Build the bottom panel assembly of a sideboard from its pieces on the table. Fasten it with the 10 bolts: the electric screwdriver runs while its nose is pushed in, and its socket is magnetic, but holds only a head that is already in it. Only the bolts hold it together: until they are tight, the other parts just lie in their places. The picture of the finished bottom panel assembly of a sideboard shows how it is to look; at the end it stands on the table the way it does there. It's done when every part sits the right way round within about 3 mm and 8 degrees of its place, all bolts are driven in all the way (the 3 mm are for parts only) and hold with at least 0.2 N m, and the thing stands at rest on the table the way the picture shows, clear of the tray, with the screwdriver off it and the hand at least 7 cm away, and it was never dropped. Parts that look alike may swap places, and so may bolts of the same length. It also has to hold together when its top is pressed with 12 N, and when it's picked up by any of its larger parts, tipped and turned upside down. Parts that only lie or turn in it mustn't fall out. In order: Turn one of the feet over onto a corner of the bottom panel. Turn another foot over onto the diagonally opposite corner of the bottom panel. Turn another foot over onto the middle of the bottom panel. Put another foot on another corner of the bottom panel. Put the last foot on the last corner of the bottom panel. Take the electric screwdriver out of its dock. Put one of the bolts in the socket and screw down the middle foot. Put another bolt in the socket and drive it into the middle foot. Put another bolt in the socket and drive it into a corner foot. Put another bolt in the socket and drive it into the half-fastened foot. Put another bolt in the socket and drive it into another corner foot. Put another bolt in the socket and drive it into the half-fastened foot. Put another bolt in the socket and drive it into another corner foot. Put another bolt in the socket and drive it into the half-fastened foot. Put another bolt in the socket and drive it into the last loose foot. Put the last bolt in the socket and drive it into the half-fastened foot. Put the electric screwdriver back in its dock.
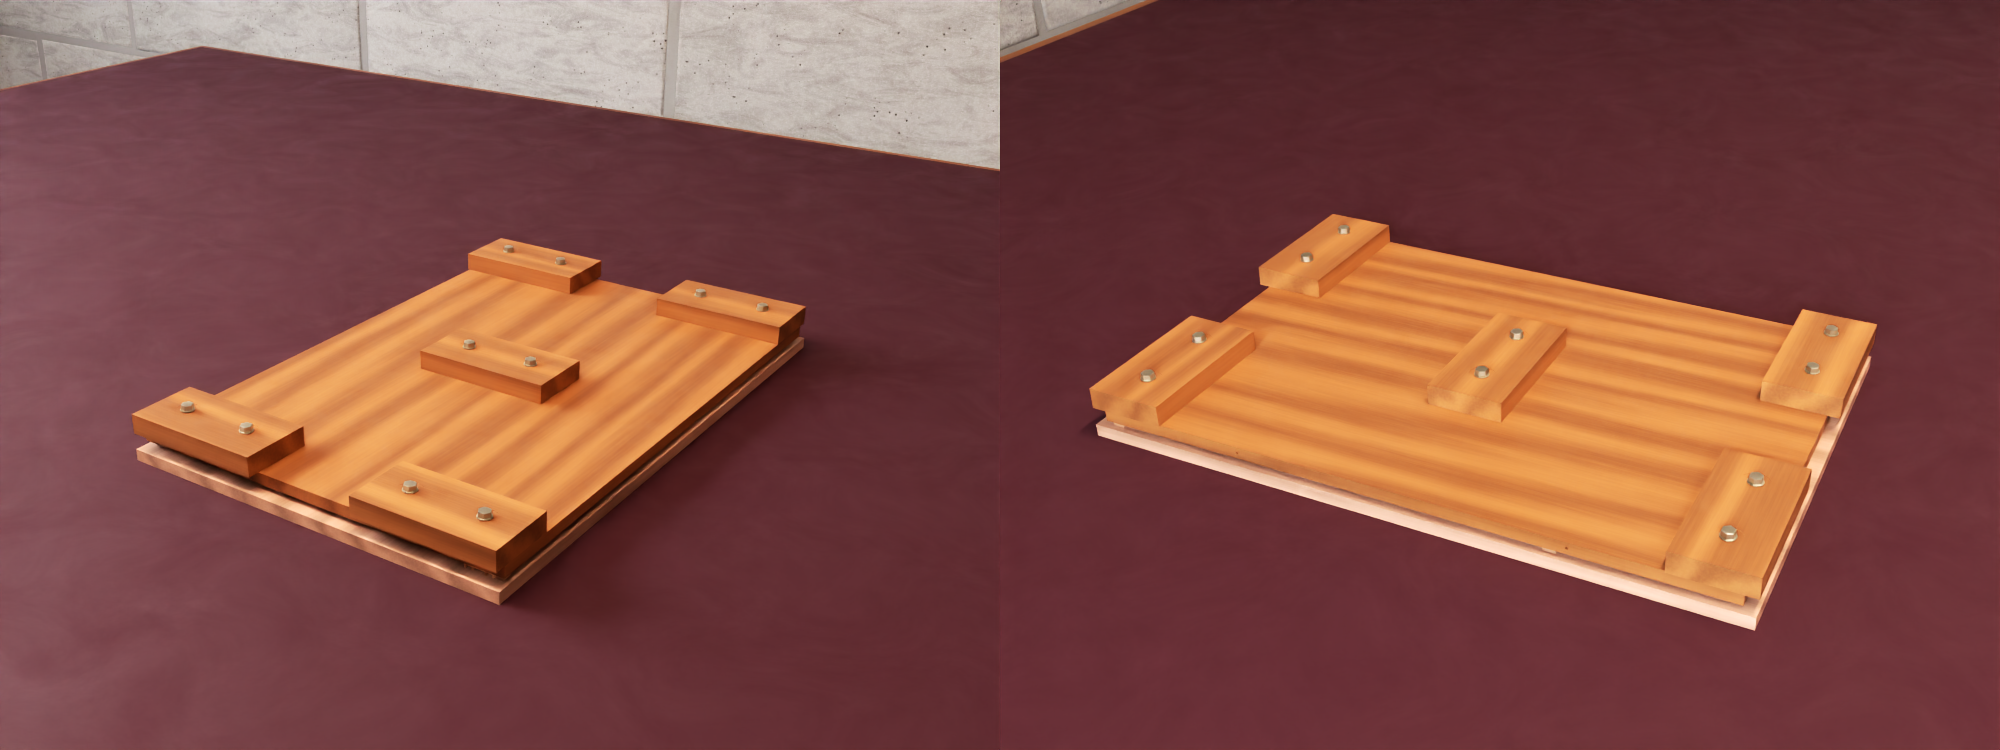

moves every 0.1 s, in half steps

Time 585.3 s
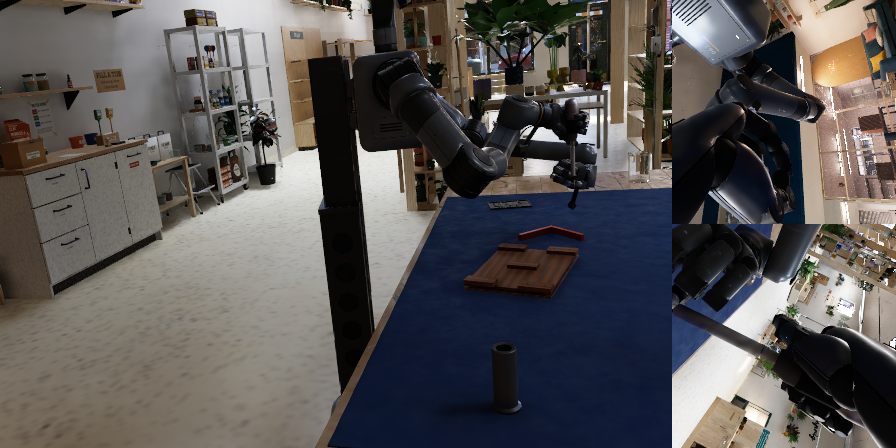C514 R661558641587528458542504590000t566596579i524538582m506532572r488528567e564561567 L650592646502505400587550504000t517460607i524448609m506456568r487459560e598565723

hold
R499500498
hold
Rm500502492
hold
R498498501
hold
R498498501499500503500
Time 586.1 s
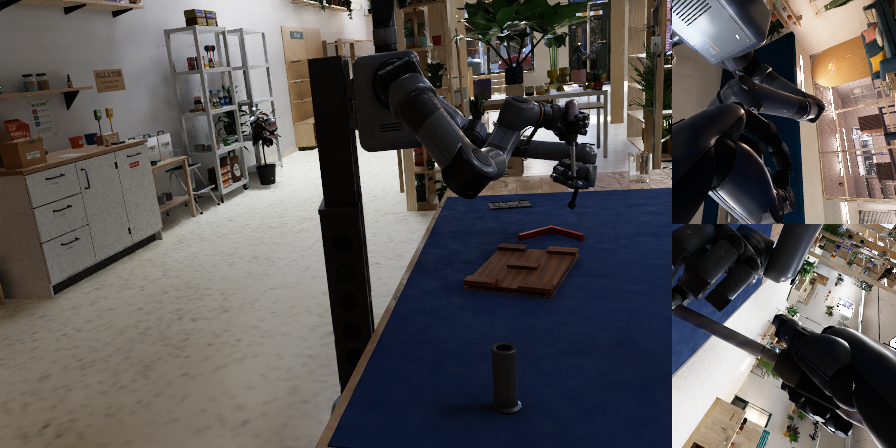C514 R661558641587528458542504591000t566596579i524538582m506531572r488528567e564561567 L650592646502505400587550504000t517460607i524448609m506456568r487459560e598565723

hold
hold
hold
hold
Li500504497
hold
hold
hold
hold
hold
hold
hold
hold
hold
hold
hold
Lt501498500
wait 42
R500500500500502500500
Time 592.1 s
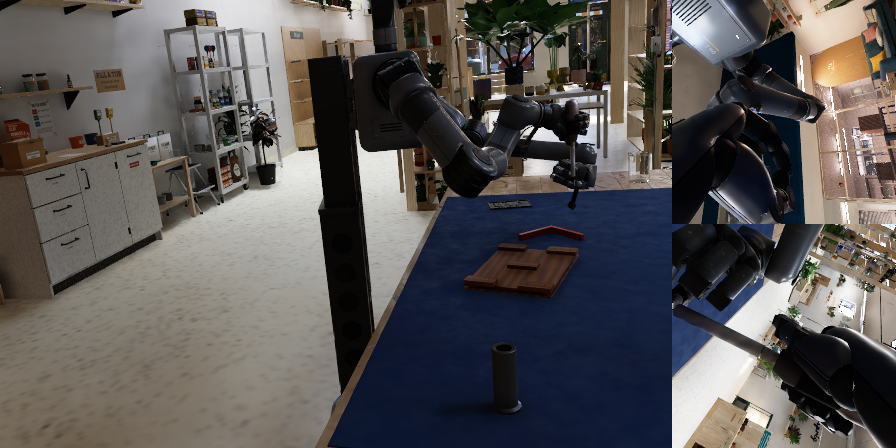C514 R661558641586528458543504590000t566596579i524538582m506531572r488528567e564561566 L650592646502505400587550504000t517460607i524448609m506456568r487459560e598565723

R500500500502504499500
R497500499503510501500
R495500498501518502500
R497500497500522500500
R497500499500524500500
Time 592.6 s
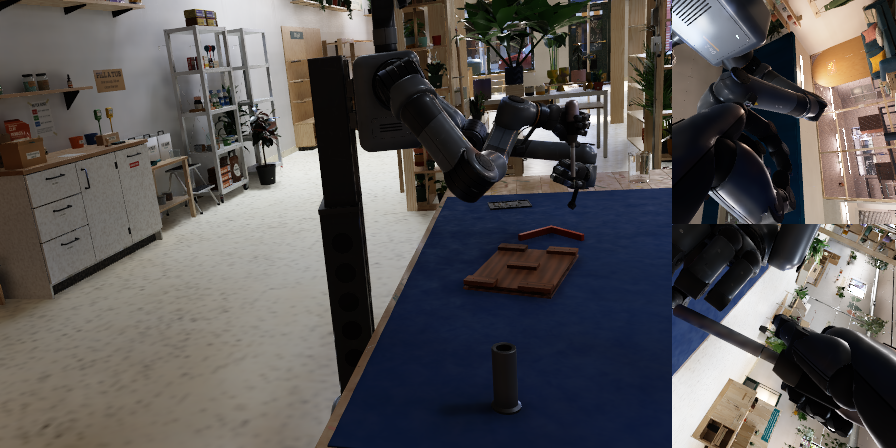C514 R660558639580528447555504584000t566596579i524538582m506531572r488528567e566564571 L649592646502505400587550504000t517460607i524448609m506456568r487459560e598565723

R499500496500524500500
R497500499500518500500
R497500499500512500500 L500498500
hold
hold
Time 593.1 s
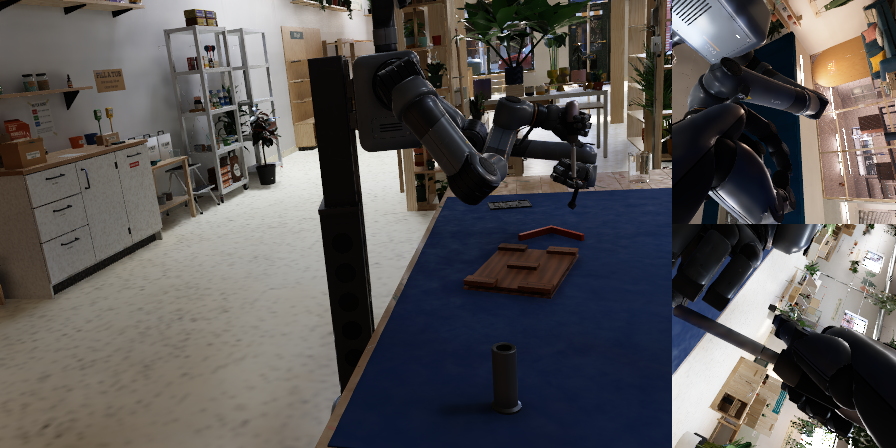C514 R660559639573528437564503576000t566596579i524538582m506531572r488528567e569568577 L650592646502505400587550504000t517460607i524448609m506456568r487459560e598564723

hold
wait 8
Lt500498500
hold
hold
hold
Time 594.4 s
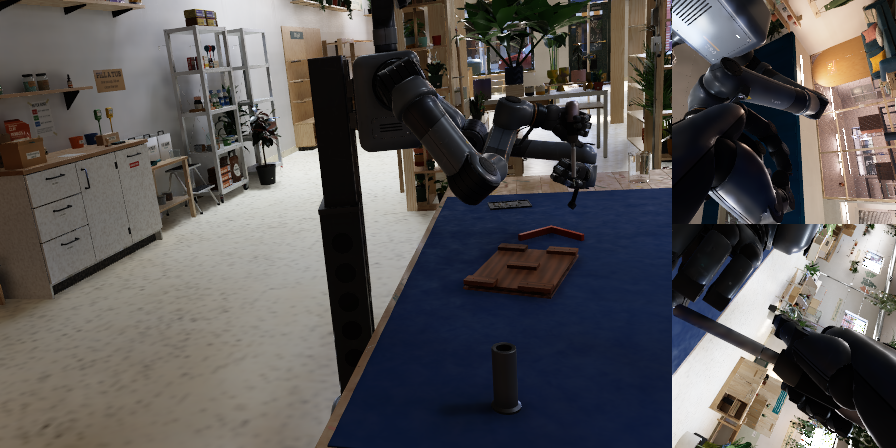C514 R660559639573528437564503577000t566596579i524538582m506531572r488528567e569568577 L650592646502505400587550504000t517459607i524448609m506456568r487459560e598564723

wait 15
Lt501498500
hold
hold
hold
hold
hold
hold
hold
hold
hold
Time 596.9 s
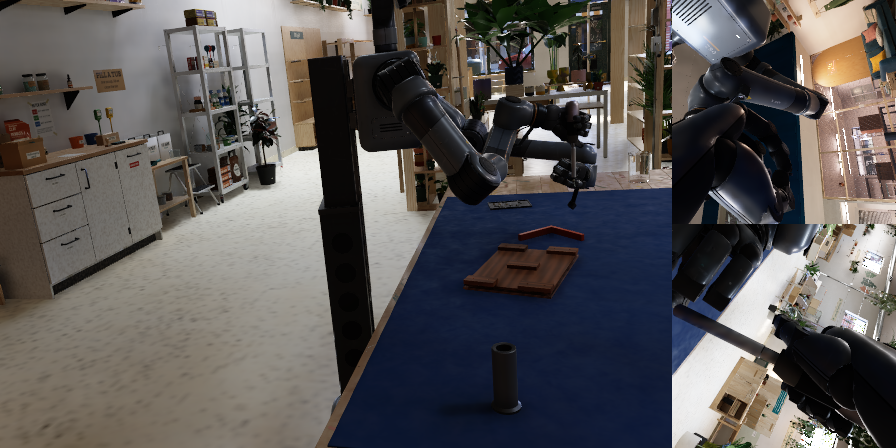C514 R660559639573528437564503577000t566596579i524538582m506531572r488528567e569568577 L650592646502505400587550504000t517459607i524448609m506456568r487459560e598564723

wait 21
R496498501500502500500
R494500500 Lt502498499
R492502497500506496500e499502498
R490504495502508493500
R492504497500506496500
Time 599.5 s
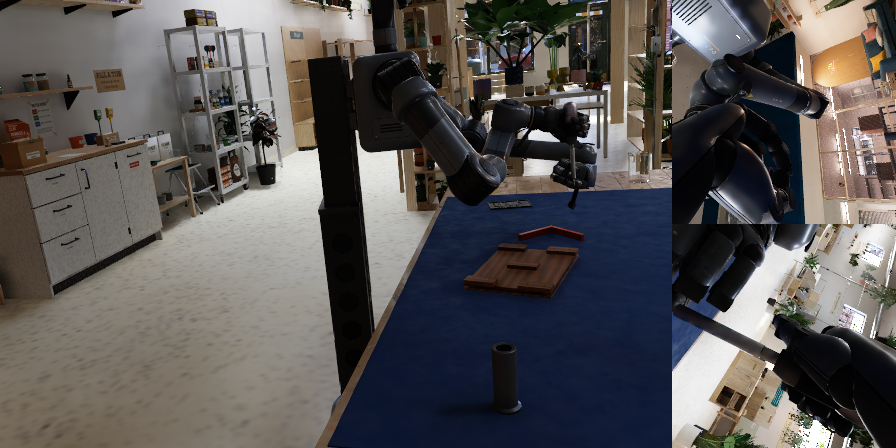C514 R658559638571525435567501574000t566596579i524538582m506531572r488528567e568568577 L650592646502505400587550504000t517459607i524448609m506456568r487459560e598565724

R495504498499504498500
R499502498
R500502500
R501500502503502501500
R498500501503504501500
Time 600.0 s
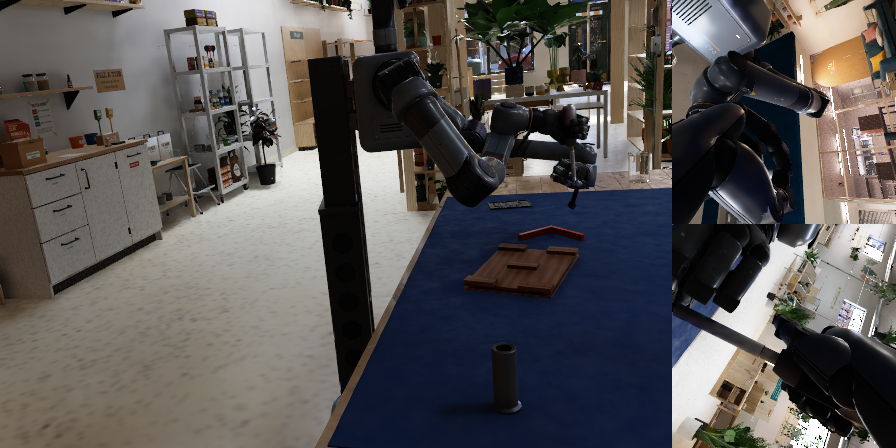C514 R658560637570525433569501572000t566596579i524538582m506531572r488528566e568569578 L650592646502505400587550504000t517459607i524448609m506456568r487459560e598565724

R496500500503510501500
R493500498503516501500m500502492
R494498500500514500500
R496498500500506500500
R500498500501496502500
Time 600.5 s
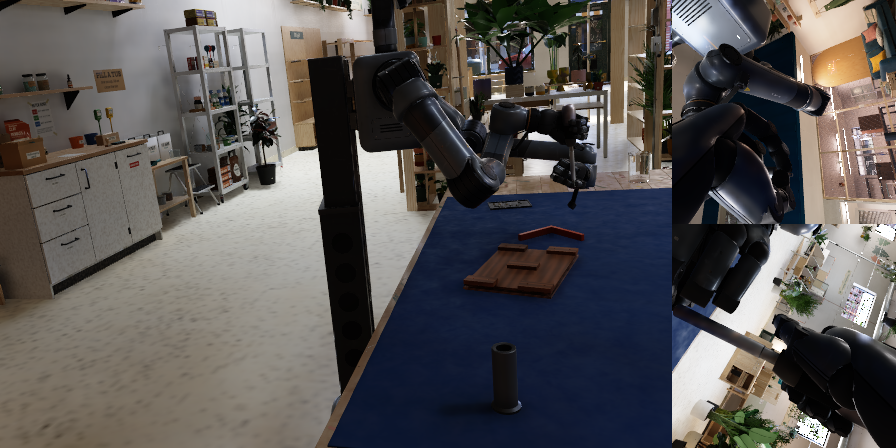C514 R657560637564525427575500566000t566596579i524538582m506531572r488528566e569571582 L650592646502505400587550504000t517459607i524448609m506456568r487459560e598565724

R504498500501486502500
R506498504500480500500
R507498506500478500500
R507498506501480502500
R503500507501484502500i500499494r500503493
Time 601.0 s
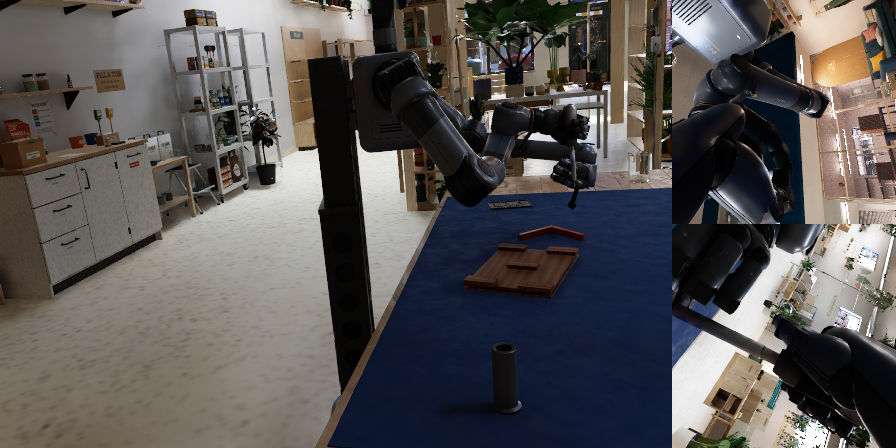C514 R659560638574525438564501577000t566596579i524538582m506531572r488528566e567568575 L650592646502505400587550504000t517459607i524448609m506456568r487459560e598565724

R500500504500494500500
R496502501500504500500
R496502500503510501500m500502492
R496500500503510501500i500499493
R497500497503510501500
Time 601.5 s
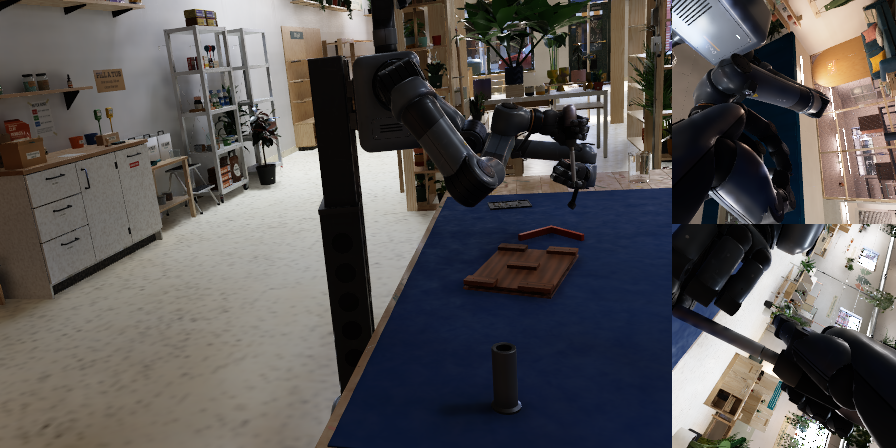C514 R658561638573525436565501576000t566596579i524537582m506531572r488527566e567568576 L650592646502505400587550504000t517459607i524448609m506456568r487459560e598565724

R497498497502510499500
R497498497 Lt501498499
R497496499
R497494499
R500492500501500502500
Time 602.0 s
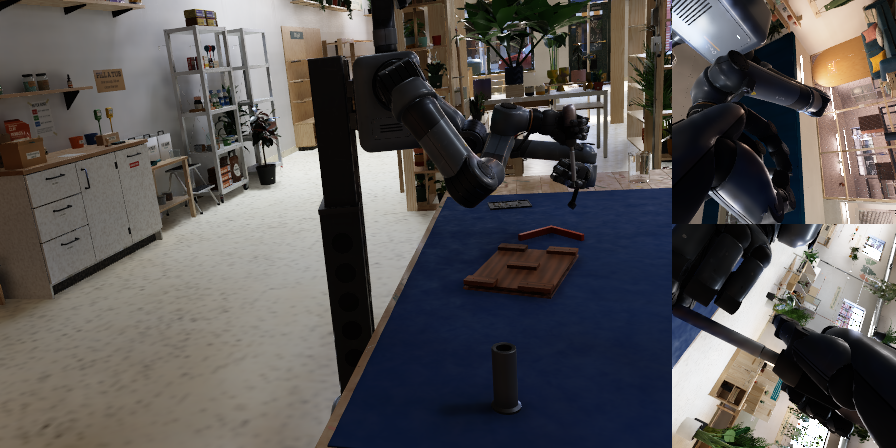C514 R658560638570524433569500573000t566596579i524537581m506531572r488527566e567569578 L650592646502505400587550504000t517459607i524448609m506456568r487459560e598565724

hold
hold
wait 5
R498498501
hold
hold
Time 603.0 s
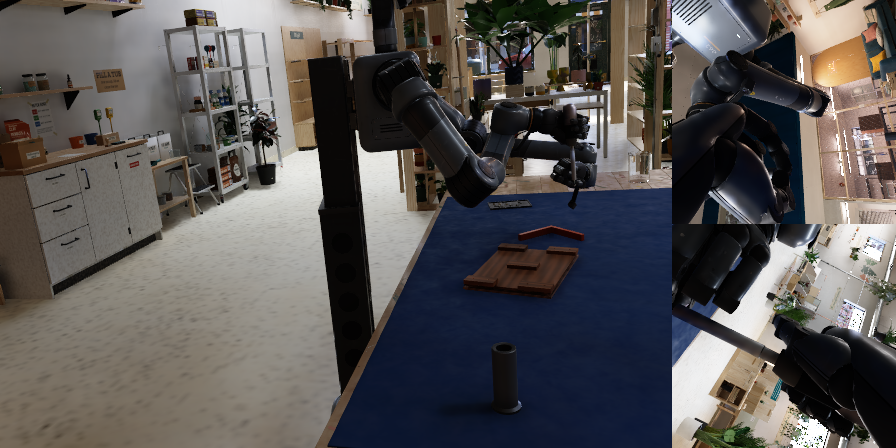C514 R658560638570524433569501573000t566596579i524537581m506531572r488527566e568569578 L650592646502505400587550504000t517459607i524448609m506456568r487459560e598565724

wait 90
Li500503498
hold
hold
hold
hold
hold
Lt502497499
hold
hold
Li500504498
Lt502498499
hold
hold
hold
hold
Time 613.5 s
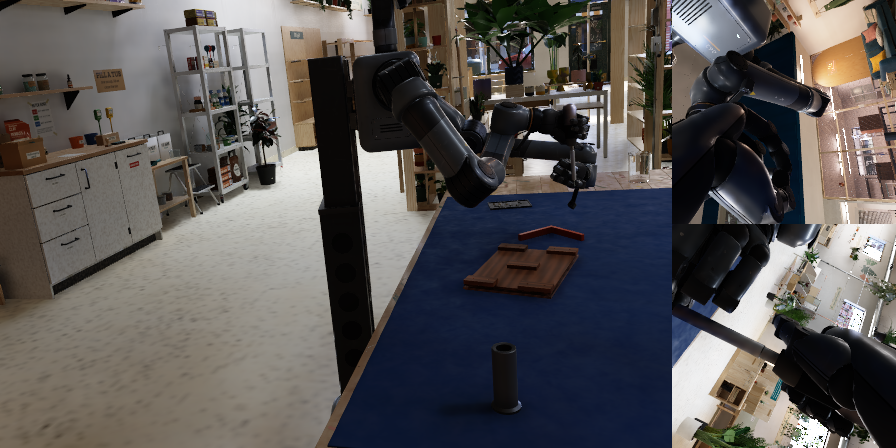C514 R658560638570524433569501573000t566596579i524537581m506531572r488527566e568569578 L650592646502505400587550504000t517459607i524448609m506456568r487459560e598565724

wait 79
L498502501t501498499i500502498
Lt500499500i500501500
Lt500501500i500499500
L500500500t500502500i500498500
Lt500503500i500497500
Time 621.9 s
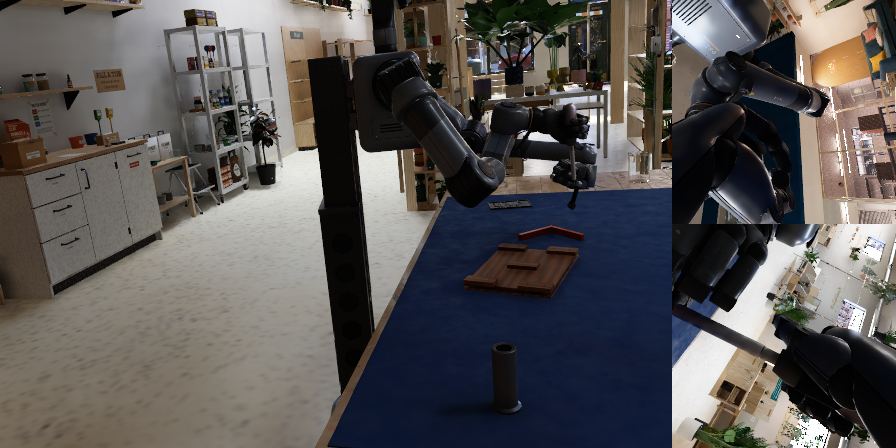C514 R658560638570525433569501573000t566596578i524537581m506531572r488527566e568569578 L650593646502505400587550504000t517460607i524447609m506456568r487459560e598565724

Lt500504500i500497500
Lt500507500i500493500m500500502r500500502
Lm500500505r500501504
Lm500500505r500501505
Li500498500m500500504
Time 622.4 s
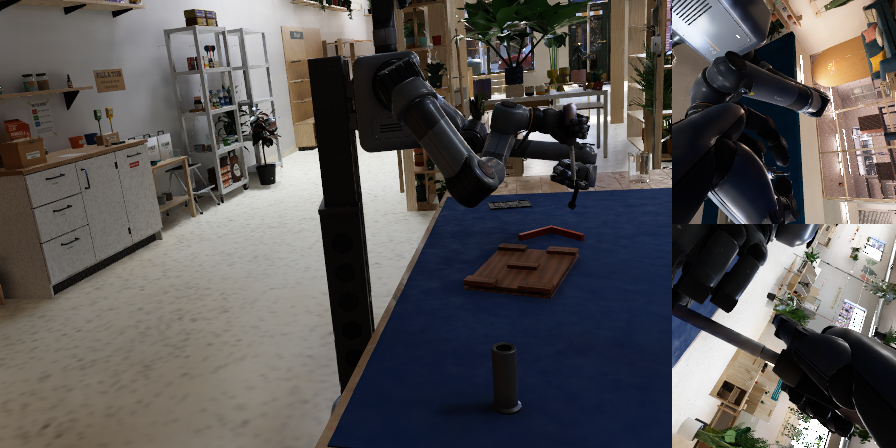C514 R658560638570525433569501573000t566596578i524537581m506531572r488527566e568569578 L650592646502505400587550504003t517467607i525440609m506456572r487460564e598565723

Lm500500503r500500502
Lr500500501
Lt501501500r500500501
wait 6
R500496500
R498490501
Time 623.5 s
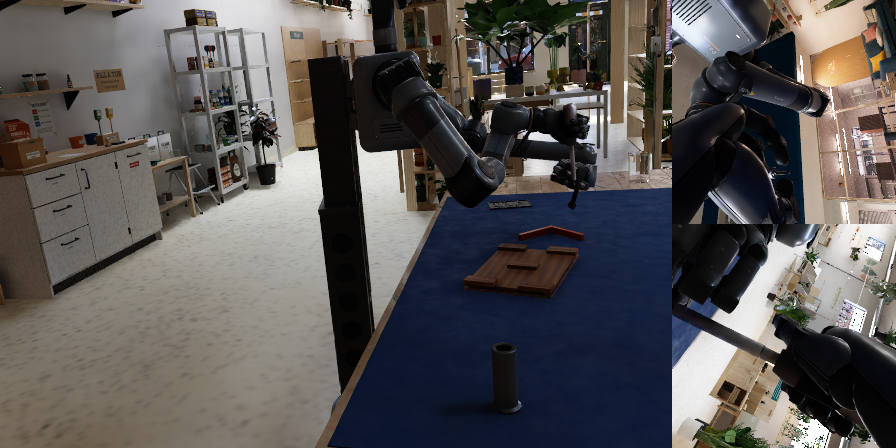C514 R658560638570525433569501573000t566596578i524537581m506531572r488527566e568569578 L650592646502505400587550504005t518469607i525439609m506456575r487460566e598565723

R496480501 L500498504
R493478498 L499498515500498500500t500496500i500504500
R486484490 L500500534501496504500t500495500i500505500e488512535
R475500484501504502500 L501504553504492509500t500499500i500501500
R464520478501506502500e468500478 L500508568507486512500t501493497i500506496m500500499r500500499
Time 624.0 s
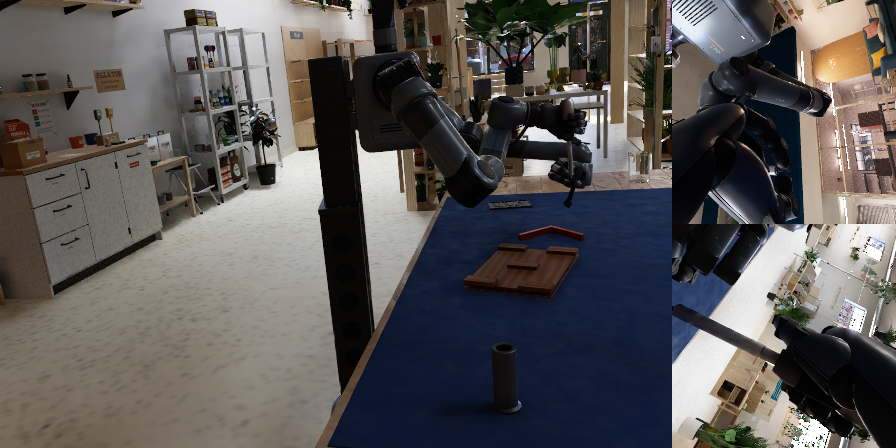C514 R655557636570525433569501572000t566596578i524537581m506531572r488527566e566569577 L650593653505507400585552508000t518465607i525443609m506456575r487460566e596567730

R453540471501506504500 L500512577508482516500t502486493i499513492m500500497r500500497
R441556463501506504500 L496516579512478519500t503482490i499517489
R434566457501508504500 L498516578513476523500t502487494i499511494m500500497r500500497
R435568454500508504500 L497518576511476524500t499505503i500495503m500500503r500500503
R437568453500508504500 L499520575511474524500t499505503e444510562
